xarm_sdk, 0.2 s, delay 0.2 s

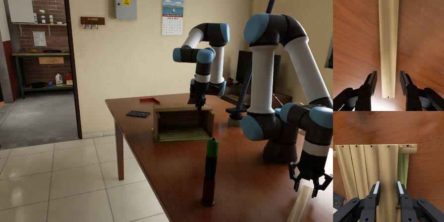R 338 93 187, -6 -21 -98, 21 95 -22, 30. L 220 687 38, 0 0 -100, 48 -87 0, 46. Camera 963 1176 561, -36 -88 -31, -93 37 2
right.set_servo_cartesian([338.4, 92.6, 187.5, -167.3, -0.6, 167.7])
right.set_gripper_position(303)
left.set_servo_cartesian([219.7, 687.0, 38.3, 179.8, 0.2, 29.0])
left.set_gripper_position(456)

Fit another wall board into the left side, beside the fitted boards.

right.set_servo_cartesian([337.2, 93.2, 182.9, -167.3, -0.6, 168.2])
right.set_gripper_position(207)
